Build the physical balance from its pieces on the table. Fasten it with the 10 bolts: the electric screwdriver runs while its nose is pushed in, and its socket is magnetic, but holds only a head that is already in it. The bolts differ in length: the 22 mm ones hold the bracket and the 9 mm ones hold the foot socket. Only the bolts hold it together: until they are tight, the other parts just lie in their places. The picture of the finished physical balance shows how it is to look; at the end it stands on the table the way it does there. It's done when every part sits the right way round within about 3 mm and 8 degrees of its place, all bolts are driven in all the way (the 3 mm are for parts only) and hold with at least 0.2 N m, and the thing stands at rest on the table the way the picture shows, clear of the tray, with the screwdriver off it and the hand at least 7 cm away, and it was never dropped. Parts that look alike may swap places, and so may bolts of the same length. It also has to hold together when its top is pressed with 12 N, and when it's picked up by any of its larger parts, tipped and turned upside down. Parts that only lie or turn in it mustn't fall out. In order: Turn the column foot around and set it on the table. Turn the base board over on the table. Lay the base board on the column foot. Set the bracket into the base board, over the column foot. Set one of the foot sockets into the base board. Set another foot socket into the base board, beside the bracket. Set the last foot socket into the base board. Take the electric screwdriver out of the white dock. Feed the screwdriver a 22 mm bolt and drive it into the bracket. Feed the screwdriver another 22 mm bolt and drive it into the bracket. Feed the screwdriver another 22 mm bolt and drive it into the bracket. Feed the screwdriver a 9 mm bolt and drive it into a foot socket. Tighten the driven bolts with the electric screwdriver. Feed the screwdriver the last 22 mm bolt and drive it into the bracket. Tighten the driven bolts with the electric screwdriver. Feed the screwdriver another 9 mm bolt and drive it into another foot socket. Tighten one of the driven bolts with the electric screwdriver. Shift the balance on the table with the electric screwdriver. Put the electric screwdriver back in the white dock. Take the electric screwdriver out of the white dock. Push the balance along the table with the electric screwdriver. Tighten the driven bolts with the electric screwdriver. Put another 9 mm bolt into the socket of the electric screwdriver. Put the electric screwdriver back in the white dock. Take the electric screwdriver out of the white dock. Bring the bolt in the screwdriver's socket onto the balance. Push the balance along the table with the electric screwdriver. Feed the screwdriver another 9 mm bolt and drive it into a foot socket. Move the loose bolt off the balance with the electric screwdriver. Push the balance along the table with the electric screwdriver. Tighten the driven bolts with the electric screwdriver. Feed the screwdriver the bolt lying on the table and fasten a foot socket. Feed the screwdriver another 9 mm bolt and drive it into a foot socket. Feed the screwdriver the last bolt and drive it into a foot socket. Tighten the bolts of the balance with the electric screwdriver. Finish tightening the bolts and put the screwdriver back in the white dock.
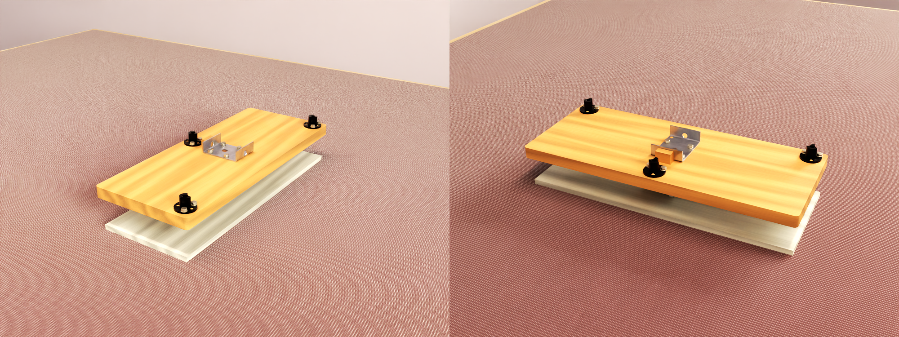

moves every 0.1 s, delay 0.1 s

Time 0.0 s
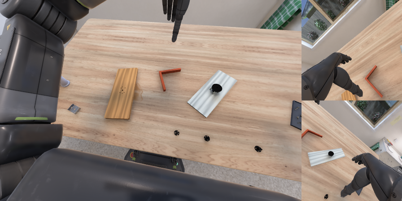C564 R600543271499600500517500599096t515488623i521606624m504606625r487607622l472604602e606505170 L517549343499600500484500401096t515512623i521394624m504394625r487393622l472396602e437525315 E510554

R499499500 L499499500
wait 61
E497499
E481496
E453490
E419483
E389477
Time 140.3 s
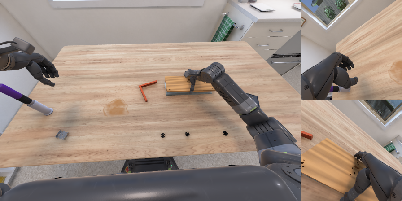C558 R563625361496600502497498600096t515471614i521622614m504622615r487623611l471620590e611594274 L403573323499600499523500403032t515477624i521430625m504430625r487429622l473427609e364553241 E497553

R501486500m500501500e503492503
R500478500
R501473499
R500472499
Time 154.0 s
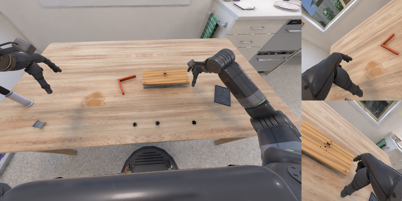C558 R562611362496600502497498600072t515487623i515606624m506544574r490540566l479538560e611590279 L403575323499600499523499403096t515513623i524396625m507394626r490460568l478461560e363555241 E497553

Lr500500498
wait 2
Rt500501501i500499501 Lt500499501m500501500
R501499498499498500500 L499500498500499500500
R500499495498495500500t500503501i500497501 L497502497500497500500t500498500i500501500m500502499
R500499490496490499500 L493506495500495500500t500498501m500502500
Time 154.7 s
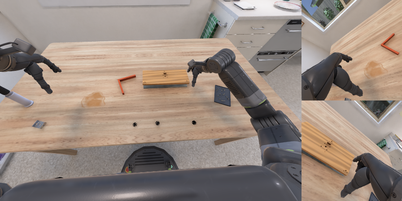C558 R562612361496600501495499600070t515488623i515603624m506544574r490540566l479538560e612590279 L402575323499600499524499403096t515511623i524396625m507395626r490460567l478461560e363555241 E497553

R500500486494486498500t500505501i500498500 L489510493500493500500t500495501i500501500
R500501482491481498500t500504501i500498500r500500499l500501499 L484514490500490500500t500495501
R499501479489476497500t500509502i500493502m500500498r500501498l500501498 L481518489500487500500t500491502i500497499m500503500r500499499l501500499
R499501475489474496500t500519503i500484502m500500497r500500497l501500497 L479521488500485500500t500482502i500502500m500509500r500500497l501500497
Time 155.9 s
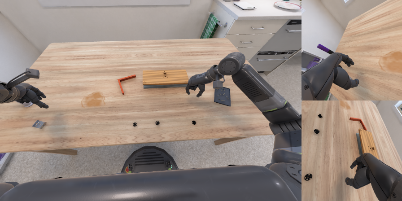C558 R560615332516598488414520547019t515524625i515571626m506544571r490540564l479539558e620584272 L379599310500600499571500430054t515486625i523417626m506416625r490460565l479461558e363540222 E497553

R501507471503471508500t500499500i500500499m500500502r500500502 L477521487500485501500t500497500i500499500m500505500
R501507471502471509500t500497500i500502500 L478522488500485501500t500496500i500511500m500505500
R502507470501471509500t500503500i500499500 L477522488500484500500t500495500i500511500m500505500
R502507469500470508500t500504499i500499500 L477522488500484500500i500510500m500505500
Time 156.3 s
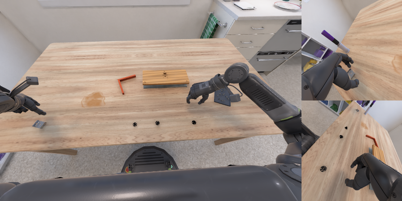C558 R560619319507600498400507504026t515519624i515575625m506544574r490540566l479539560e626581262 L368609304500600499586500449048t515483624i524416626m506423625r490460566l479461559e363537220 E497553

R501507469500470506500t501509499i501493499m500500499r500500499l500500499 L478522488500485500500t500495500i500511500m500505500
R501507469499470505500t501518497i502483497m500500497r500500497l500500497 L478521488500486501500t500497500i500512500m500505500
R501506471499470504500t501521495i502480495l501500497 L478520489500486501500t500496500i500511499m500505500
R501505475499474502500t502523492i503478493m500500497r500500497 L481517490500487500500t500497500m500505500
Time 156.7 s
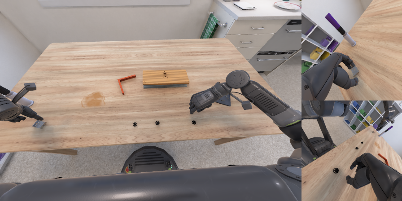C558 R560621308500600499405500468006t516532623i517563623m506544572r490540564l479539558e627581259 L360617300500600499594500465035t515479624i524429626m506429625r490460566l479461559e363538221 E497553

R500504479500478501500t502516494i502485495m500500497r500500497l501501498 L485515491500489500500t500497500i500504500m500505500
R500503485500485500500t500503500i500497500m500500497r500500497l500500498 L490510494500493500500t500496500
R501502490499490500500t498485505i497513505m500500502r500500504l500500504 L494506497500496500500t500496500
R501501495m500500502r499501504 Lt500499500i500501500
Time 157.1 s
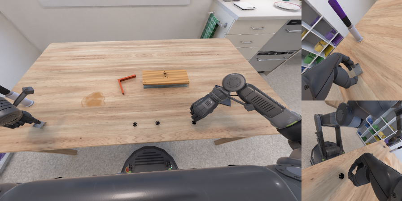C558 R560623300499600500418499443000t516542620i517554622m507544568r491540561l479539555e627582259 L354622297500600500597500477025t515475624i524434625m506434625r490460566l479461559e363539222 E497553

Rt499488503m500500502r499501504 L500500500t500495499i499504499m500503499r500500499l500500499
R500500500500500500500m500500502l500500501 Lt500490497i499506498m500505498r500500497l500500497
Rr500500501 Lt501490498
Rm500500502 Lt500502501i501497501m500497501r500500501l500500501
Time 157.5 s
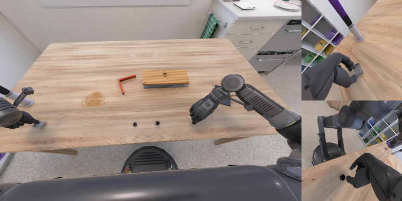C558 R560623299499600499419499441011t515528624i515566626m507544572r490540566l479539560e627582259 L354623297500600500598500478011t516466622i523440624m506439623r490460564l479461557e363539222 E497553

R501499501m500500502 Ll500500502
hold
Ll500500501
hold
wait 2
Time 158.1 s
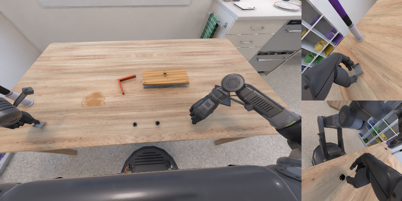C558 R560623299499600499419499441012t515528624i515566626m507543574r490540566l479539560e627582259 L354623297500600500598500478021t515471624i524435625m506434625r490460566l478461559e363539222 E497553

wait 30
L501502500
L501506500
L501512499499500501500
L501517499
L501519499
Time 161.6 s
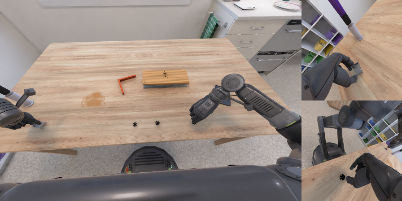C558 R560623299499600499419499441012t515528624i515566626m507543574r490540566l479539560e627582259 L354625296500600499598500478021t515471624i524435625m506434625r490460566l478461559e363540223 E497553

L500516500
L500512500
L501509501
L501506500
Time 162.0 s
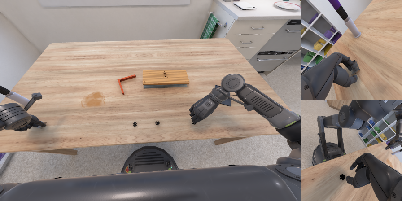C558 R560623299499600499419499441012t515528624i515566626m507543574r490540566l479539560e627582259 L354632296499600499598501478021t515471624i524435625m506434625r490460566l478461559e362544225 E497553

L501503500
L501501500
hold
hold
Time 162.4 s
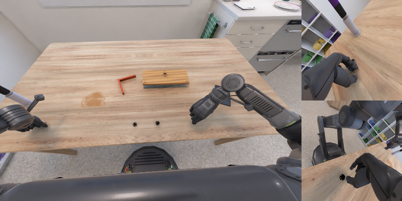C558 R560623299499600499419499441012t515528624i515566626m507543574r490540566l479539560e627582259 L354634296499600499598501478021t515471624i524435625m506434625r490460566l478461559e362545226 E497553

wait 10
Lt500495500i500505500m500505500
hold
Li500506500m500505500
Lt500496500i500506500m500505500
Lt500496500i500506500m500505500
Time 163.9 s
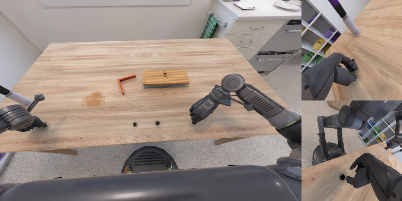C558 R560623299499600499419499441012t515528624i515566626m507543574r490540566l479539560e627582259 L354634296499600499598501478012t515467624i524440626m506439625r490460566l478461559e362545226 E497553

Lt500496500i500506500m500505500
Lt500496500i499506500m500505500
Lt499496500i499503499m500505500
Lt499496500i499501499m500504500
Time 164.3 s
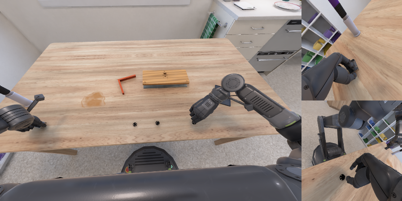C558 R560623299499600499419499441012t515528624i515566626m507543574r490540566l479539560e627582259 L354634296499600499598501478001t516462624i524447626m506445625r490460566l478461559e362545226 E497553

Lt500499499i500504498m500501499
Lt501492497i500505499m500503498r500500499l501500499
L501498500t502486495i499505498m499505497r500500497l501500497
L500494500t503483494i499505498m499506497
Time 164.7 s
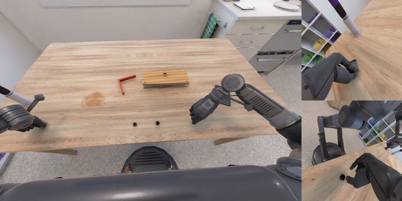C558 R560623299499600499419499441012t515528624i515566626m507543574r490540566l479539560e627582259 L354634296499600499598501478000t515462625i524451625m507447625r490460566l479461559e362545226 E497553

L500487501i498506498m499507497r500500497l501500497
L500481501t502486495r500500497
L500476500i497508497r500500497l500500498
L501477500r500500497l500500498
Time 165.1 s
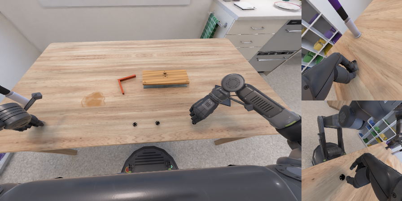C558 R560623299499600499419499441012t515528624i515566626m507543574r490540566l479539560e627582259 L354629296499600499598501478000t515460624i524450626m506448625r490460561l479461555e363541224 E497553

L501483500r500500497l500500498
L501490501l500499498
L500495500r500499498l500499498
hold
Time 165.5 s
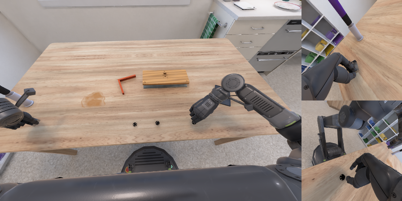C558 R560623299499600499419499441012t515528624i515566626m507543574r490540566l479539560e627582259 L354623296499600499598501478000t515460624i524450626m506448625r491460559l479460553e363539222 E497553

Lr499499499l500499499
Lr499499499
Lt503486495l500499499
Lr500499499
Lr500499499
Lr500498499
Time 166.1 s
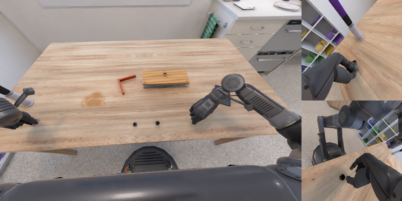C558 R560623299499600499419499441012t515528624i515566626m507543574r490540566l479539560e627582259 L354623296499600499598501478000t515460624i524450626m506448625r490458557l478458551e363539222 E497553

hold
Lm500507496
hold
hold
hold
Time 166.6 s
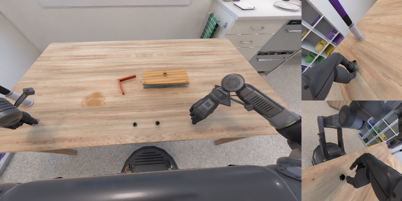C558 R560623299499600499419499441012t515528624i515566626m507543574r490540566l479539560e627582259 L354623296499600499598501478000t515460624i524450626m507448625r490457556l478458551e363539222 E497553

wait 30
Lt503486494
Li498507497
hold
hold
Lt503486495
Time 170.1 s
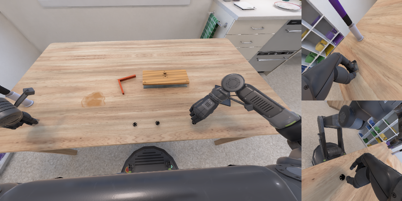C558 R560623299499600499419499441012t515528624i515566626m507543574r490540566l479539560e627582259 L354623296499600499598501478000t516460624i524449626m507448625r490457556l478458551e363539222 E497553

hold
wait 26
L501496501
L501493501
L503488502500501500500
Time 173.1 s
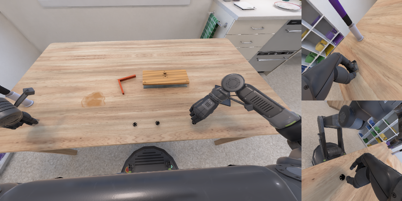C558 R560623299499600499419499441012t515528624i515566626m507543574r490540566l479539560e627582259 L354623296499600499598501478000t516460624i524449626m507448625r490457556l478458551e363539222 E497553

L506484503
L514482507500503500500
L522483510501505500500
L533488515501507501500
